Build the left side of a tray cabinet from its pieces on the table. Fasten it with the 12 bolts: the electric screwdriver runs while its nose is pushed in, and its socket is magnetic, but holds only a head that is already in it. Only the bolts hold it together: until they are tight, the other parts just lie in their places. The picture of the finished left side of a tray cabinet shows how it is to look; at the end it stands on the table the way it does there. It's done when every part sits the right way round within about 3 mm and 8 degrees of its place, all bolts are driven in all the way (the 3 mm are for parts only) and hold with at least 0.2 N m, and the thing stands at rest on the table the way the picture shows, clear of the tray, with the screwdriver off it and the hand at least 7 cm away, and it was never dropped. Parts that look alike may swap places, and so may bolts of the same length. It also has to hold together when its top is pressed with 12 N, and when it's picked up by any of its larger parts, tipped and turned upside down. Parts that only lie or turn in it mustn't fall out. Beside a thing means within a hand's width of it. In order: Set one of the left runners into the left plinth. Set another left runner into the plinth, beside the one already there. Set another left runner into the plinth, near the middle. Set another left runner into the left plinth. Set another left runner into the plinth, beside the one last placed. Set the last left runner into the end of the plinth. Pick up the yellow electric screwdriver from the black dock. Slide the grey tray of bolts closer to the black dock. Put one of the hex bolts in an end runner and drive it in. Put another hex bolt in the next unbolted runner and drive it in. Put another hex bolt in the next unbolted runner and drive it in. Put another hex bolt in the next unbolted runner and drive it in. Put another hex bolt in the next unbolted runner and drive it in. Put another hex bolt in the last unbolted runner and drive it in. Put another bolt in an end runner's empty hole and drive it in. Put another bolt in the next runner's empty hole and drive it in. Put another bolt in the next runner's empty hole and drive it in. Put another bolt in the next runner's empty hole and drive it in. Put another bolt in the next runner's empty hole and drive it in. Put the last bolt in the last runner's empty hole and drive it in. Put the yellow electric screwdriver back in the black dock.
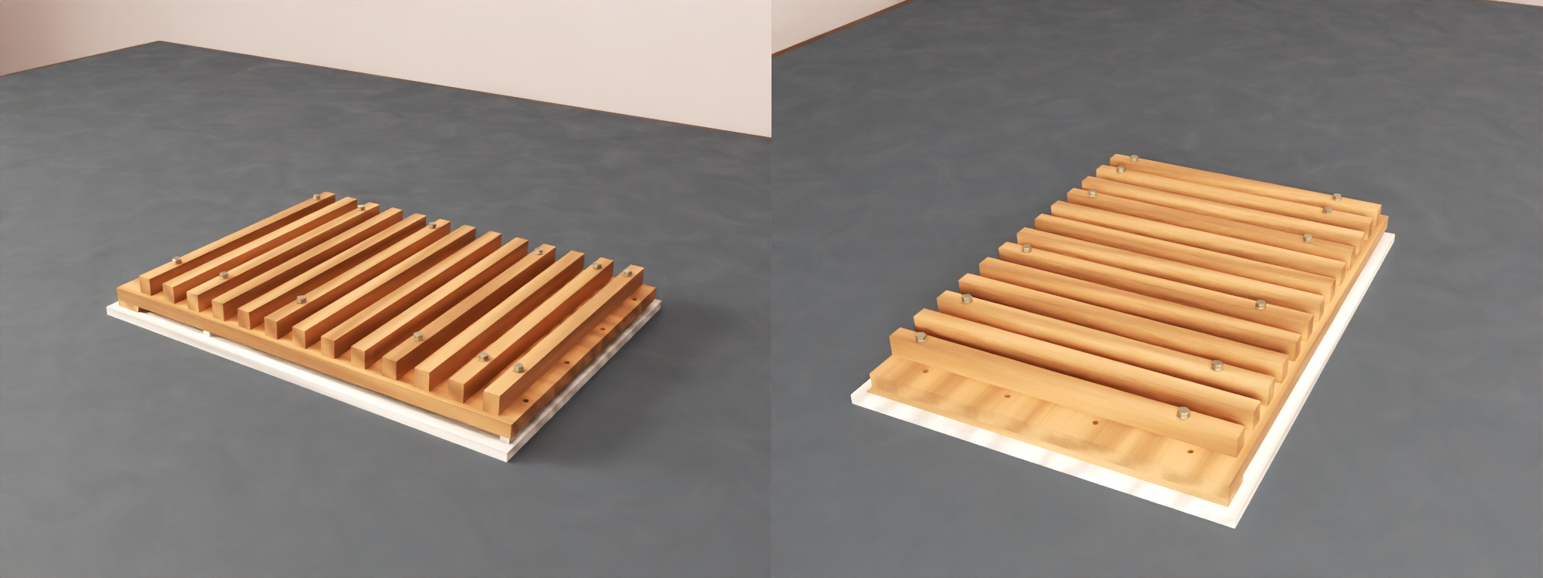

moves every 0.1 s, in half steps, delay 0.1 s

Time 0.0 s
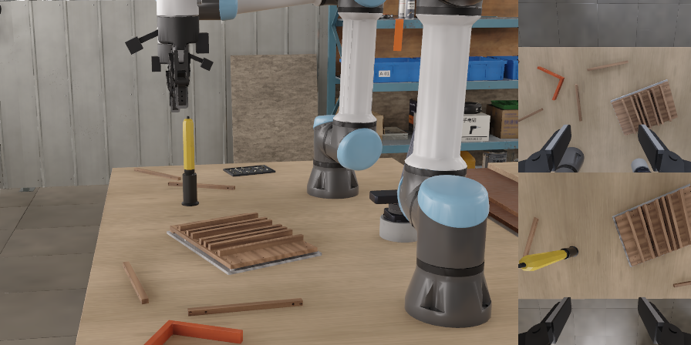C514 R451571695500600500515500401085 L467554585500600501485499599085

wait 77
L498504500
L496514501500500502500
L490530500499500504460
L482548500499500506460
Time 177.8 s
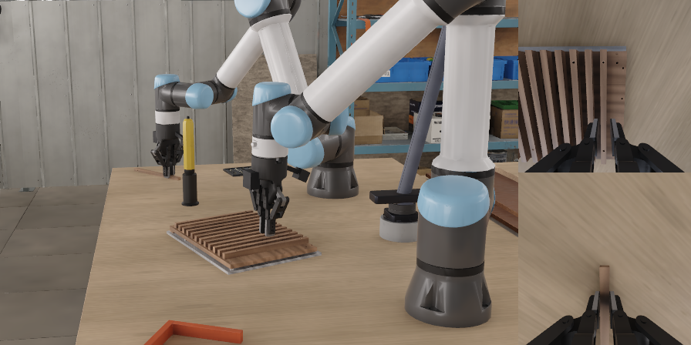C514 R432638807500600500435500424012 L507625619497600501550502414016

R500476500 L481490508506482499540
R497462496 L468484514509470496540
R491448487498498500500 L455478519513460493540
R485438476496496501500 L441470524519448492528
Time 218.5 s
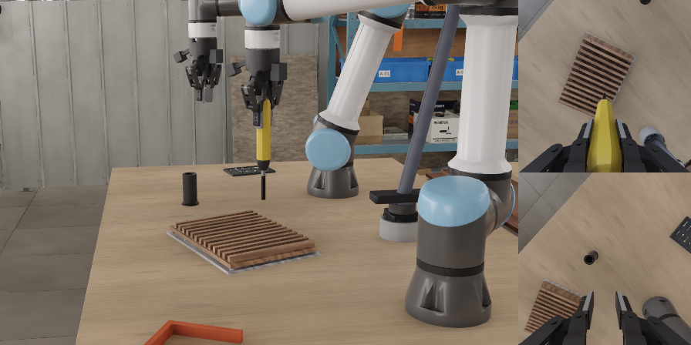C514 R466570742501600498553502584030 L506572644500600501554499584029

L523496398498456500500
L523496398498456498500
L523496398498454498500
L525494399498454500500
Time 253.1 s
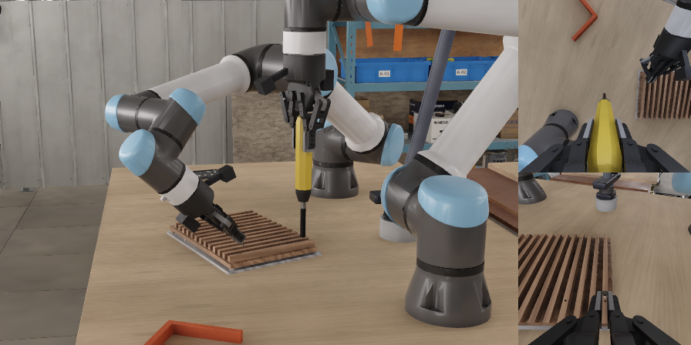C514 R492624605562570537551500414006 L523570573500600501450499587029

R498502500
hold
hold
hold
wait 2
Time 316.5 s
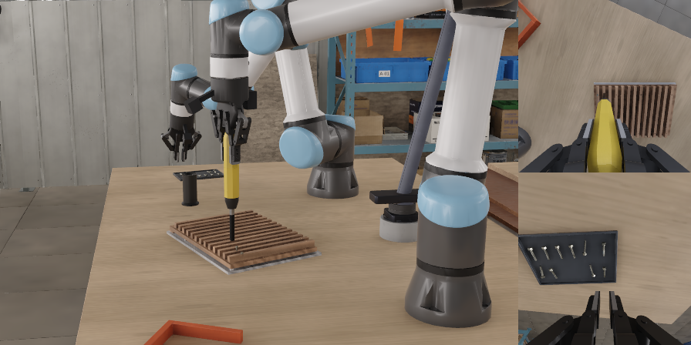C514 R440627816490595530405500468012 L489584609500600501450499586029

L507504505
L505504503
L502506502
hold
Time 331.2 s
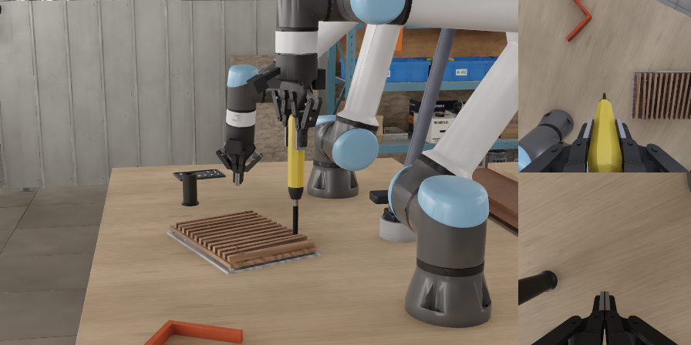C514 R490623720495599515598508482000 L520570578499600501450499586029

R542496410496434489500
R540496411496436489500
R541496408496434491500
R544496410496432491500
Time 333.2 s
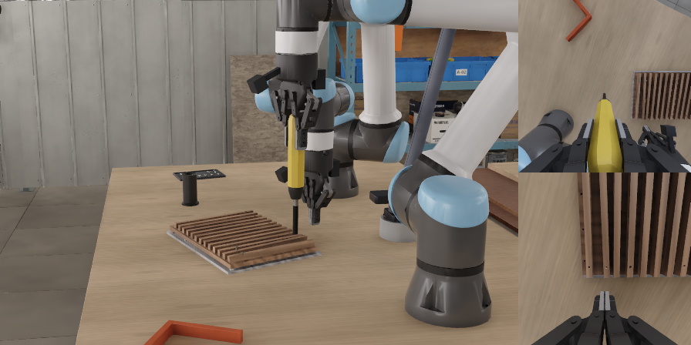C514 R533625635499600500450499587000 L520570578499600501450499586029

hold
hold
hold
hold
hold
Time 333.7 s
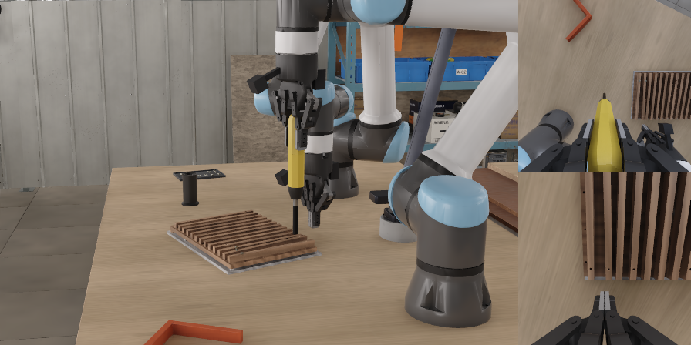C514 R533626635499600499449500586000 L520570578499600501450499586029

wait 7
R500504500
R496512501
R494518503500502500500
R494520503
R494516501
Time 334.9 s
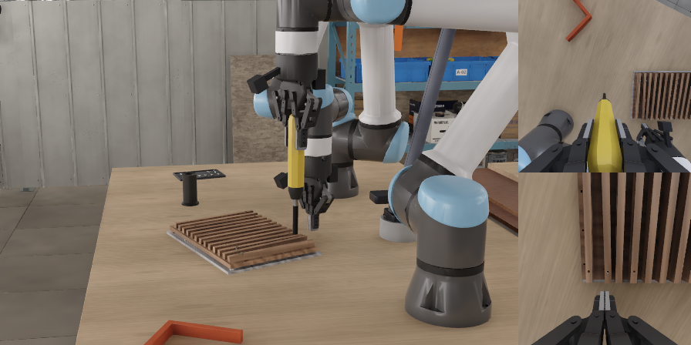C514 R533628635499600499450500586000 L520570578499600501450499586029

R496508501
hold
hold
hold
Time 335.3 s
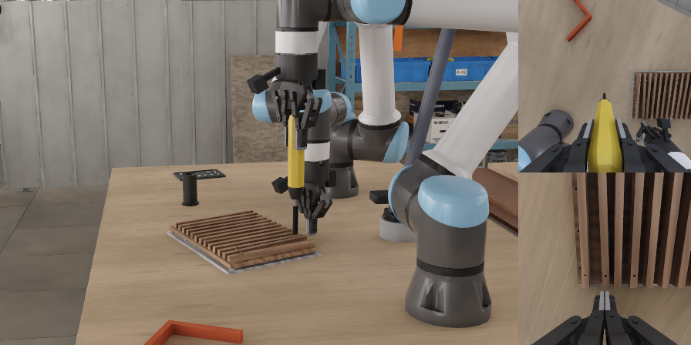C514 R532630635499600499450500587000 L520570578499600501450499586029

hold
R502504500
R502506500
R502508500
R502508500
R500508500
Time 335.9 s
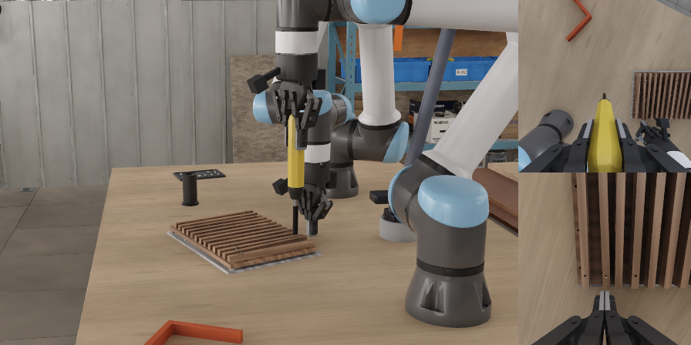C514 R532631635499600499450500587000 L520570578499600501450499586029

R500506500
R500504500
hold
hold
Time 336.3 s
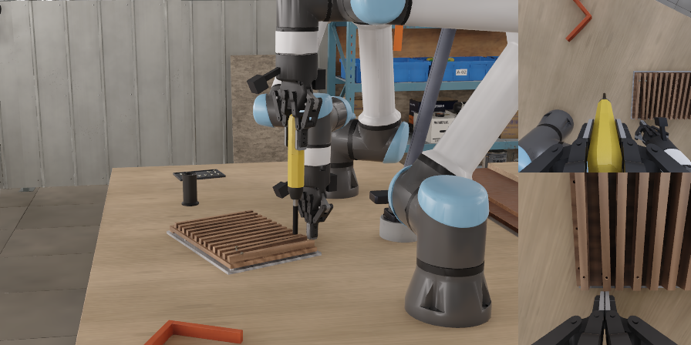C514 R532633635499600499450500587000 L520570578499600501450499586029

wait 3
R498500498
hold
R498500498
hold
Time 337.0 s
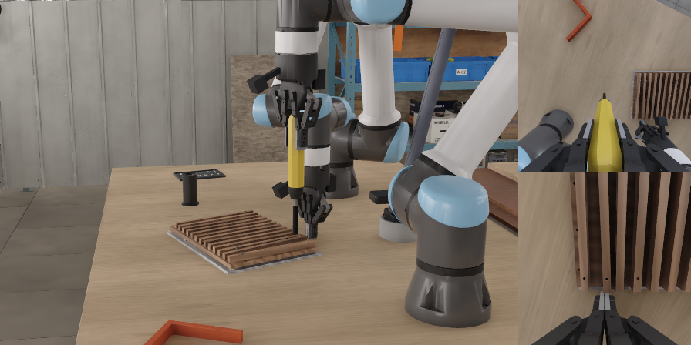C514 R532633635499600499450500587000 L520570578499600501450499586029

R498500498
hold
R498500498
hold
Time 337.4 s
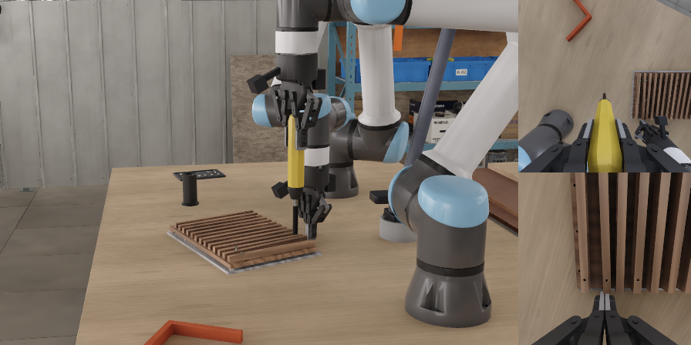C514 R532633635499600499450500587000 L520570578499600501450499586029

hold
R498500498
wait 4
R498498498
R496496499
R495496497
R495496497
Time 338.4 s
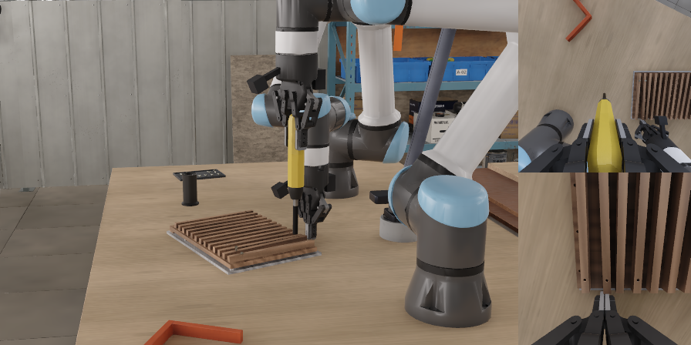C514 R531633635500600500450500587000 L520570578499600501450499586029

R497496496
R499498494
R500498492
R500498492
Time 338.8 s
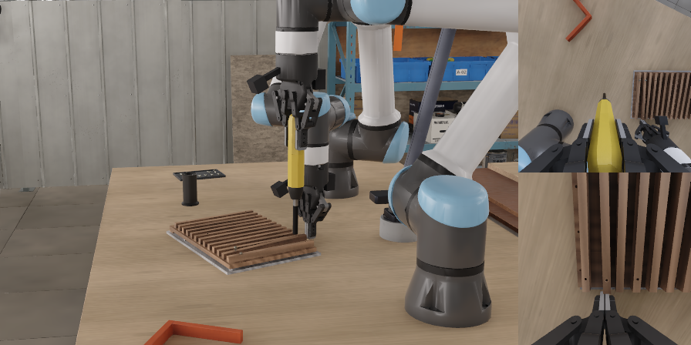C514 R531632634500600500450500587000 L520570578499600501450499586029

hold
hold
R498500498
hold
hold
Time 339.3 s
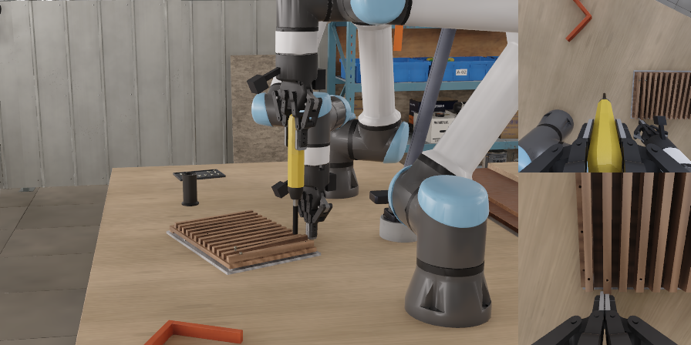C514 R532632633500600500450500587000 L520570578499600501450499586029

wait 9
R497498496
hold
R497502496
R497506496
R495506497
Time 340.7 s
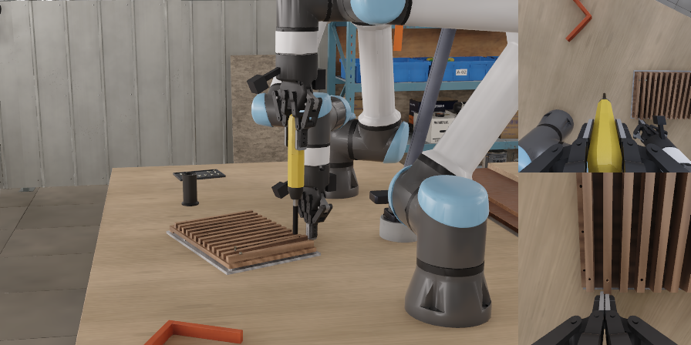C514 R532632633500600500450500587000 L520570578499600501450499586029

R495504497
hold
hold
hold
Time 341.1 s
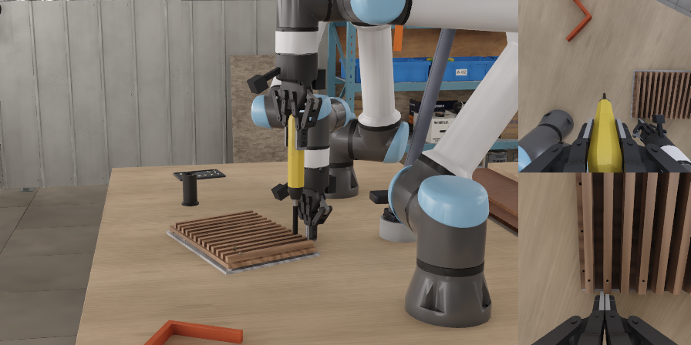C514 R532633633500600500450500587000 L520570578499600501450499586029

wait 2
R498500498
R500500500498500500505
R505498503
R507498505500500500506
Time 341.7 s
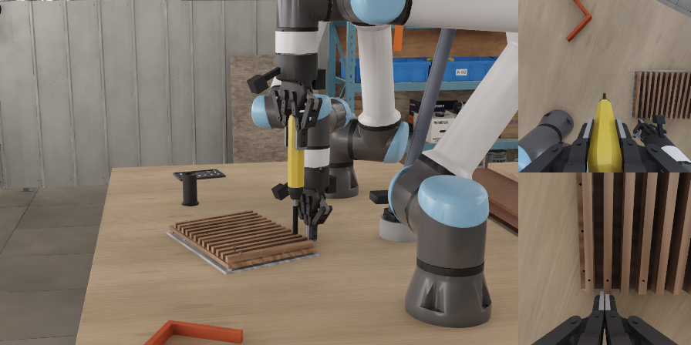C514 R532633633500600499450501587001 L520570578499600501450499586029

R507500503
R500500500
hold
hold
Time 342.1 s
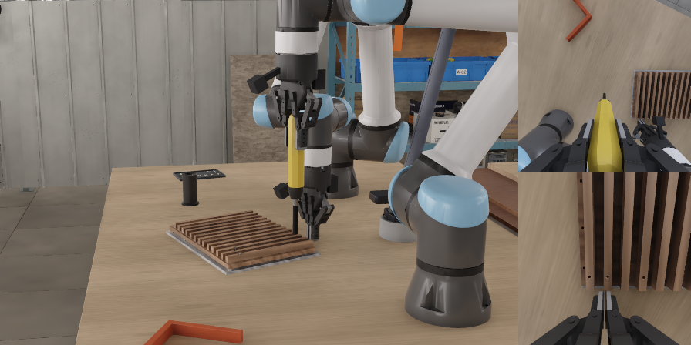C514 R532633633500600499450501587002 L520570578499600501450499586029

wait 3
R500494500
R500488502
R501480504
R502474508
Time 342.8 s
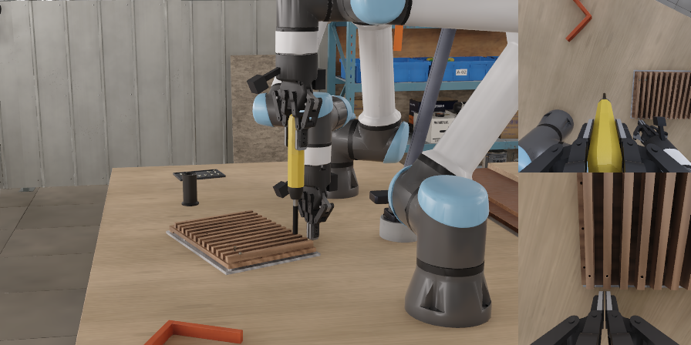C514 R533632633500600499450501587002 L520570578499600501450499586029

R502476508
R501484504
R500492502
hold
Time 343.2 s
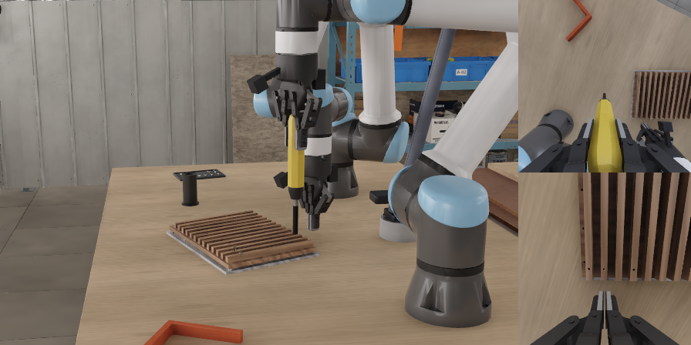C514 R533627635500600499450501587002 L520570578499600501450499586029

R500500500
hold
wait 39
R497500507 L496500503
R493500516498504500510 L489502508
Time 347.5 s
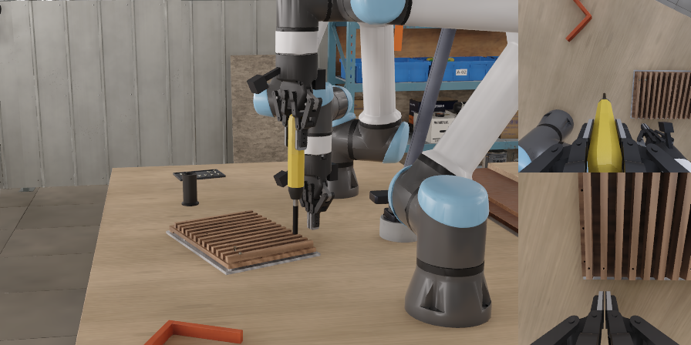C514 R533627635500600499450501587002 L520570578499600501450499586029

R484500534498512500500 L479504518
R475500552498518498500 L469508528
R465500570496524499500 L455514539
R462500585496530499500 L443518550
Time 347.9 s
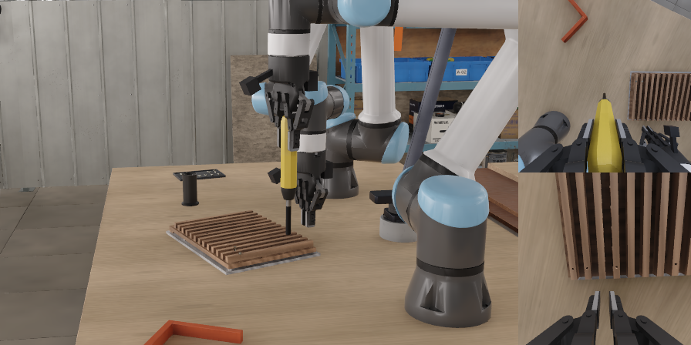C514 R529627642500600498457502590012 L516571582500600501450499586029

R457500592496532499500 L435520555
R452498597495534497500 L430518557
R451498595497534496500 L432518556
R452500597497534496500 L432520560
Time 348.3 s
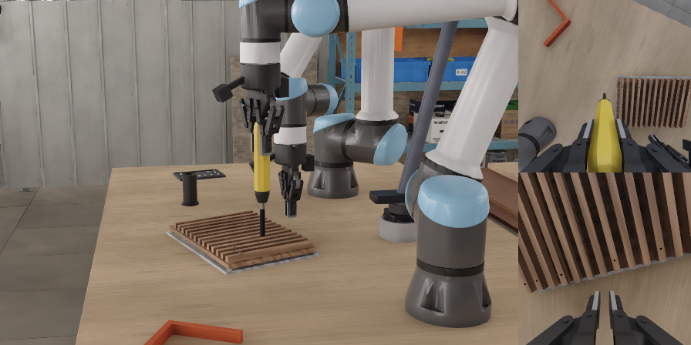C514 R520626662501600493479507598012 L502576593500600500450500586029

R453502595498532498500 L441518554502502502500
R453502595499532496500 L450514544
R451500595499534496500 L461510532
R449498595499534496500 L476506521500500500500
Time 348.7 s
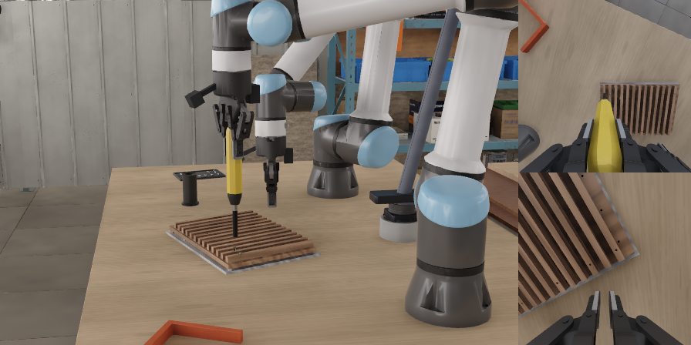C514 R509627683502599489505511599012 L489580605500600501450499587029

R450498597497534496500 L486502513
R449498595497534494500 L495498505
R449500594499532494500
R447500596499532494500
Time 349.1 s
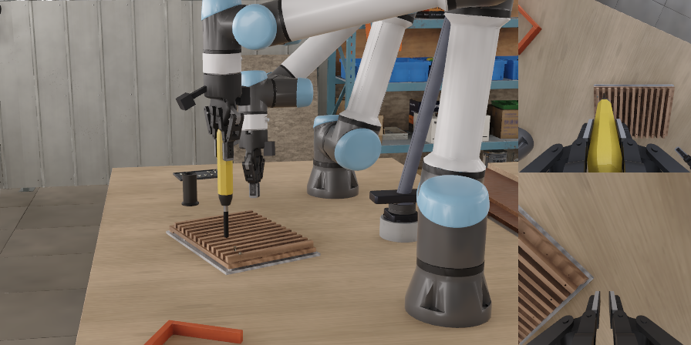C514 R498626704502599485530514594012 L485581608500600501450499587029

R449500595499532494500
R450500597499534494500
R450500597498534492500
R451502593498532492500
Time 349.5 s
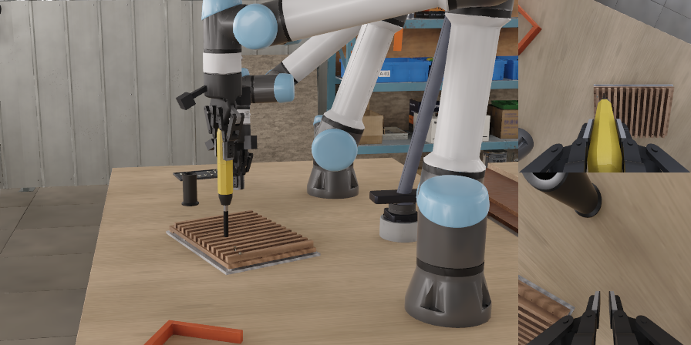C514 R487626725503598481553515583012 L485581608500600501450499587029

R451502595500534492500
R451500595500532492500
R452498597498532492500
R450498599498532492500
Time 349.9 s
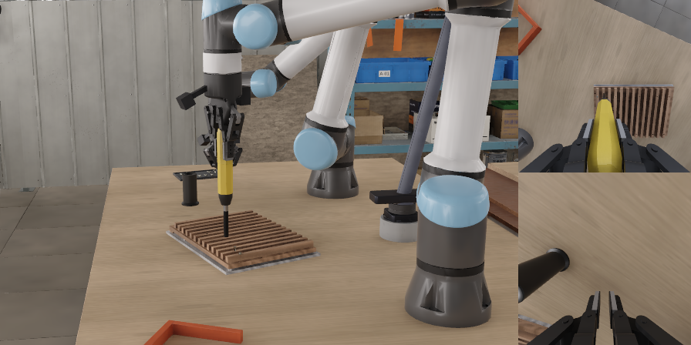C514 R477627746504597478573512567012 L485581608500600501450499587029

R451500601498532490500
R451502601498532490500
R452502597498532490500
R453500593498532490500
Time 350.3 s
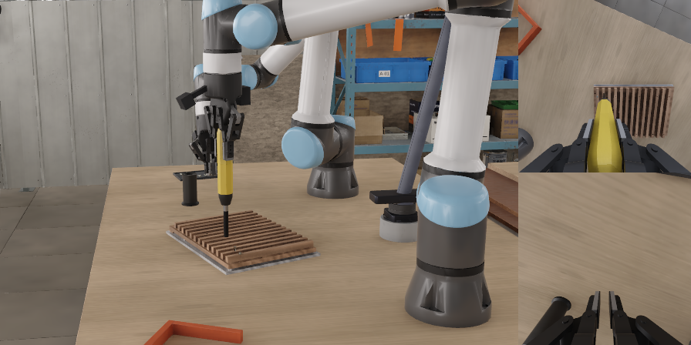C514 R467627768505596474588508547012 L485581608500600501450499587029

R456500586498530490500
R460500575498526492500
R470500557499518494500
R479500541501512496500
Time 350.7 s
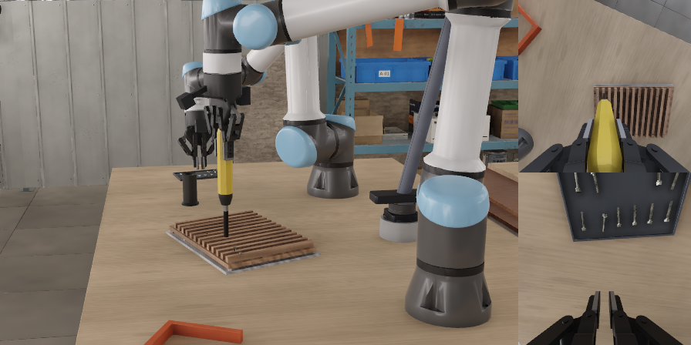C514 R457627786506595471596502526012 L485581608500600501450499587029

R489500525502508498500
R496500509
hold
hold
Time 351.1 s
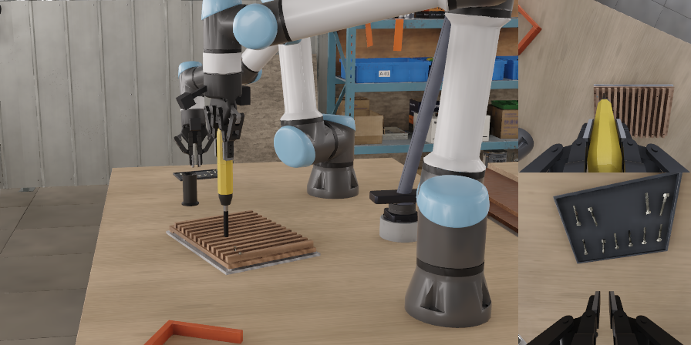C514 R454627792506595470598500520012 L485581608500600501450499587029

hold
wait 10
L500500500
L504502501
L509504502
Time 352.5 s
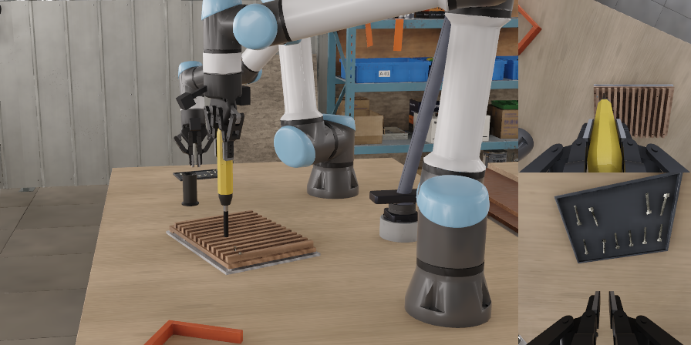C514 R454627792506595470598500520012 L485581608500600501450499587029

L509506502
L509506502
L509506502
L509506502
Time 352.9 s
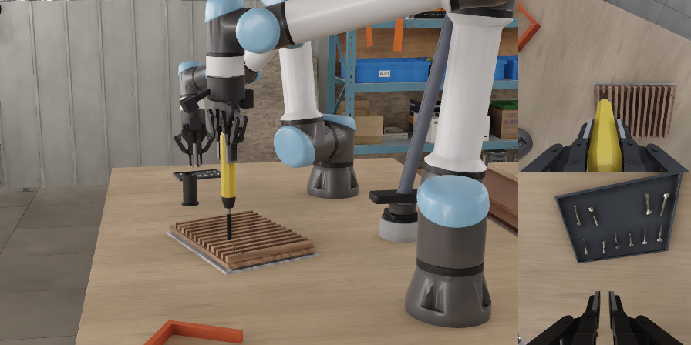C514 R454627792506595470598500520012 L487583609500600501450499587029

L509506502
L509504502
L507506503
L507506503
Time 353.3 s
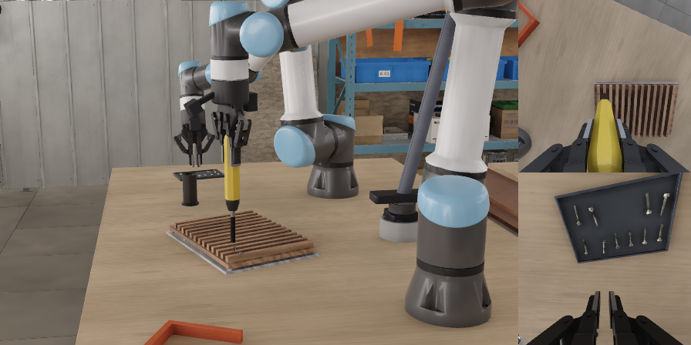C514 R454627792506595470598500520012 L489585609500600501450499587029

L504506501
L502504502
hold
hold
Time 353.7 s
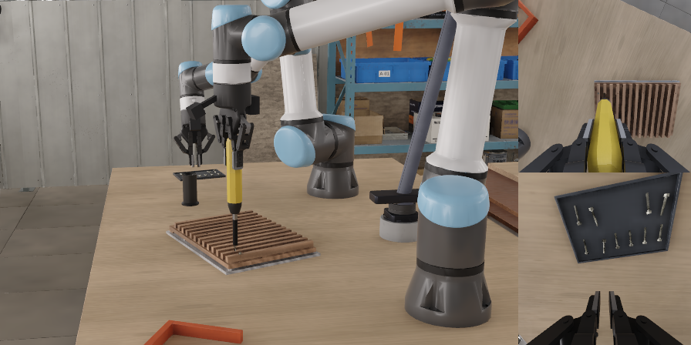C514 R454627792506595470598500520012 L490586610500600501450499587029

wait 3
L498498500
L496498501
hold
hold
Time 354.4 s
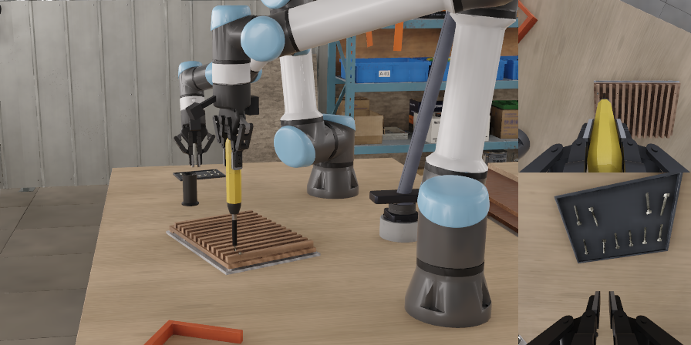C514 R454627792506595470598500520012 L490586610500600501450499587029

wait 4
L500500500
L500504500
L500504500
L500504500
L500502500
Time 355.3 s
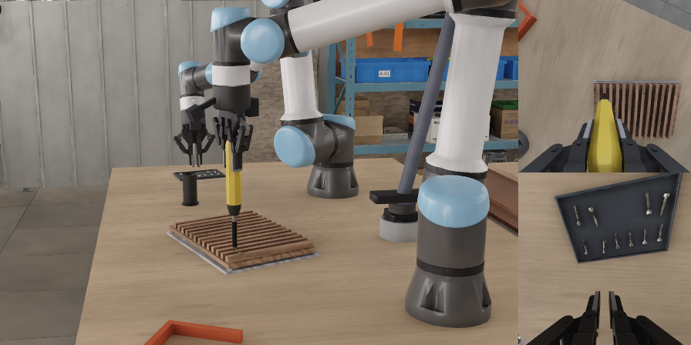C514 R454627792506595470598500520012 L490587610500600501450499587029

L500502498
L500504498
L500504500
L500502500
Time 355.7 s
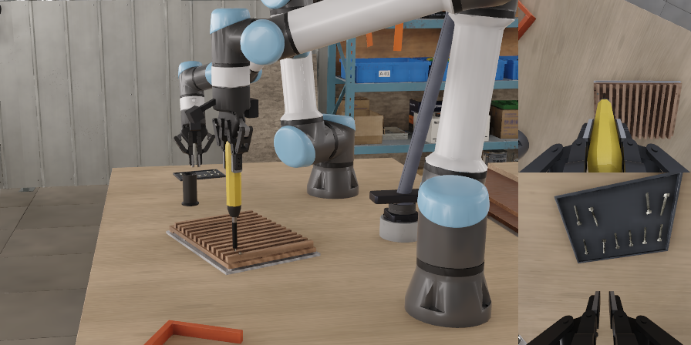C514 R454627792506595470598500520012 L490588610500600501450499587029

hold
L500502500
hold
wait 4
L500504500
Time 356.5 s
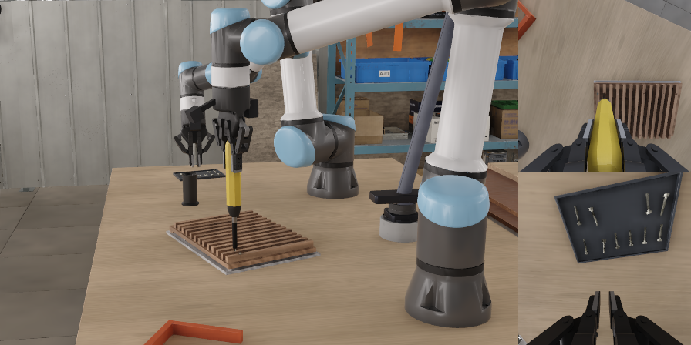C514 R454627792506595470598500520012 L490588610501600501450499587029

L500506500
L500506500
hold
L500506500
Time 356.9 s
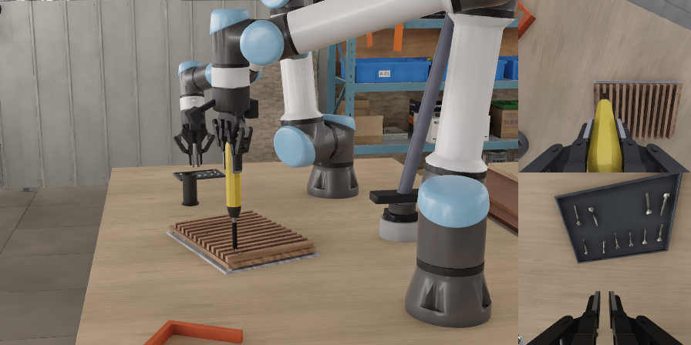C514 R454627792506595470598500520012 L490588610501600501450499587029

hold
hold
hold
L500506500
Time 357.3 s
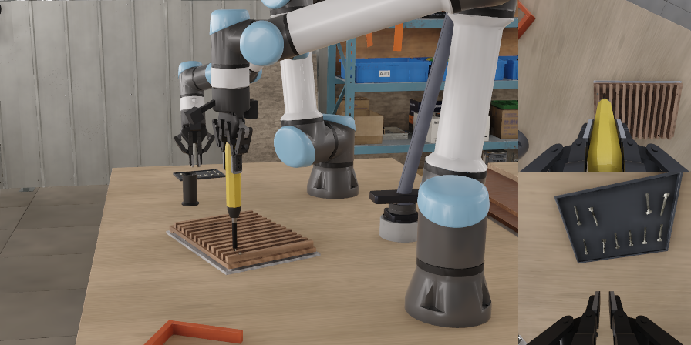C514 R454627792506595470598500520012 L490588610501600501450499587029

hold
hold
hold
L500506500
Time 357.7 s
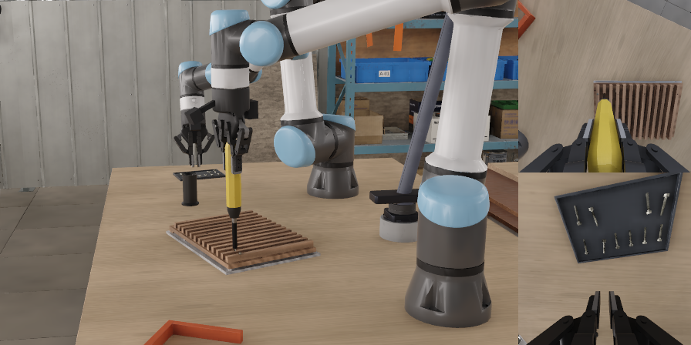C514 R454627792506595470598500520012 L490588610501600501450499587029

hold
hold
hold
hold
